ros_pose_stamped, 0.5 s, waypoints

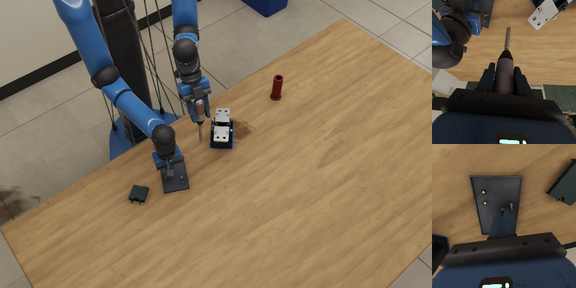R 489 -190 32, -2 0 -100, -28 -96 0, 3. L 524 -60 287, 45 -12 -89, 26 96 0, 39. Base. Camera 1242 -577 1359, -45 37 -81, 64 77 -1
right_pose: {position: {x: 0.4888, y: -0.1897, z: 0.0317}, orientation: {x: 0.990, y: -0.141, z: -0.009, w: 0.000}}
right_gripper: {position: 0.0028}
left_pose: {position: {x: 0.5244, y: -0.0604, z: 0.2870}, orientation: {x: 0.129, y: 0.962, z: -0.032, w: 0.237}}
left_gripper: {position: 0.0388}
base: {forward: 0.0000, left: 0.0000, turn_left: 0.000}

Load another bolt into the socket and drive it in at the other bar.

right_pose: {position: {x: 0.4907, y: -0.1819, z: 0.0611}, orientation: {x: 0.943, y: -0.324, z: -0.020, w: -0.066}}
right_gripper: {position: 0.0000}
left_pose: {position: {x: 0.5248, y: -0.0796, z: 0.2738}, orientation: {x: 0.130, y: 0.962, z: -0.033, w: 0.238}}
left_gripper: {position: 0.0010}
base: {forward: 0.0000, left: -0.0001, turn_left: 0.000}
